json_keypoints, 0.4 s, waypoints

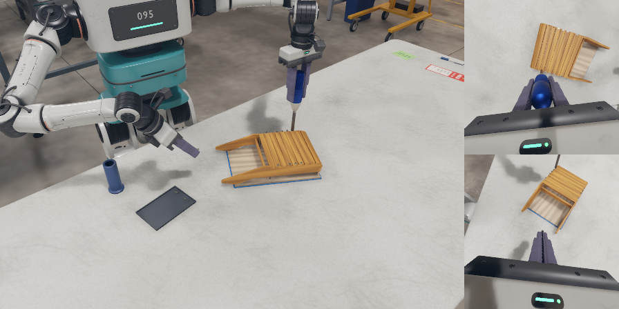R 428 -5 119, 0 61 -79, 100 6 5, 2. L 435 359 204, 1 0 -100, 3 -100 0, 37. Base. Camera 1227 -339 809, -67 39 -63, 51 86 0
{"right": {"points": [427.2, -78.2, 213.4, 416.9, -5.5, 117.9, 438.5, -4.1, 119.1]}, "left": {"points": [433.8, 358.8, 324.2, 436.0, 330.4, 204.1, 434.0, 387.6, 204.2]}, "base": [0.0, 0.0, 0.000]}

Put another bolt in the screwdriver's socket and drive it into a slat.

{"right": {"points": [424.2, -74.2, 215.0, 414.2, 2.3, 122.6, 434.2, 2.4, 122.6]}, "left": {"points": [434.9, 360.0, 324.5, 436.0, 335.9, 204.7, 434.5, 383.1, 204.4]}, "base": [-0.1, 0.0, 0.000]}
